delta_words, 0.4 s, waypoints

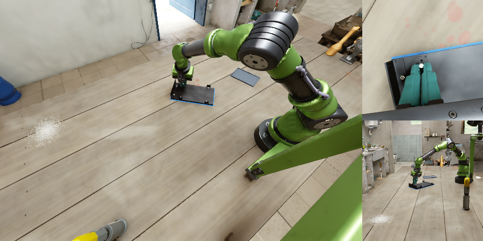R 13 492 532, 5 96 28, 98 1 -19, 6. Camera 531, 0 85 52, 100 0 0

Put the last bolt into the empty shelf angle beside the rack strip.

R right 1 down 6 away 5 close 2
